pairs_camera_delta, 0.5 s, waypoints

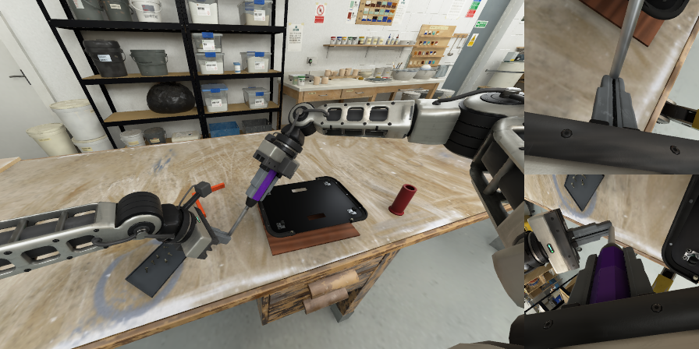R -14 47 441, -54 83 12, 61 29 73, 29. L -95 158 449, 50 44 75, 58 47 -67, 1. Base. Head -20 35. Camera 483, 0 -82 -57

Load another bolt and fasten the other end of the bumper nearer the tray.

R: position x=+2 y=-4 z=-1 rotation rx=+0.2 ry=+0.1 rz=+0.0 grip=-28 | L: position x=+2 y=-4 z=-2 rotation rx=+0.6 ry=+0.5 rz=-0.4 grip=-1 | base forward=+0 left=+0 turn_left=+0.0 | head pan=+0.1 tilt=+0.0
